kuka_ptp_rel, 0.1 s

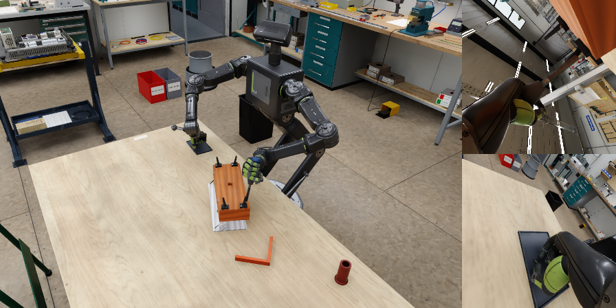R joints 81 9 -110 69 99 -105 -165, 432 -113 1, -3 -2 -100, -71 -71 4, 1, tips 18 35 106, 19 59 108, 6 44 74, -10 40 66, -21 39 59. L joints 61 75 -86 106 -36 -83 26, 506 553 254, 17 96 21, -96 22 -20, 0, tips 16 -43 124, 17 -52 123, 6 -42 77, -10 -38 74, -22 -36 71. Torso joints 368. Base. Camera 1194 1400 1103, -45 -69 -56, -84 54 2

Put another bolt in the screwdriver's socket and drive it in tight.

R: GRIP(1.0)
